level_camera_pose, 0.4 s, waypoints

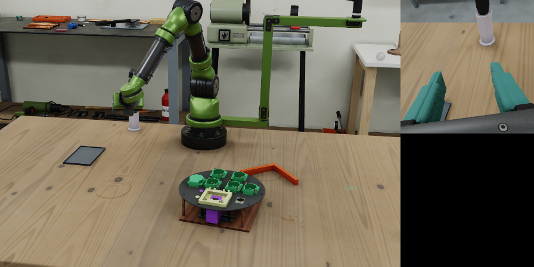R -256 550 1656, -23 52 82, 97 7 23, 60. Camera 1466, 0 36 93, 100 -1 0
R436637664477552582597507523060

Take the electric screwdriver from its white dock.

R434638703512550586599500486060
